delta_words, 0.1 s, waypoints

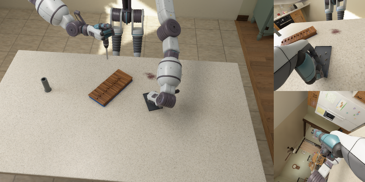R -99 863 1158, 94 -12 31, 31 3 -95, 0, tips 87 116 98, 32 48 84, 7 45 75. L 138 1358 999, 15 98 16, 74 0 -67, 1, tips 24 -43 133, 27 -74 135, 9 -54 92. Base. Camera 1376, 1 77 63, 100 -1 0

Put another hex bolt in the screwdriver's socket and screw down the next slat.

R right 0 ccw 1t496502500i500501496m500502496 L right 5 down 7 away 8 tipaway 0 close 1t500499500i500500501m500500500
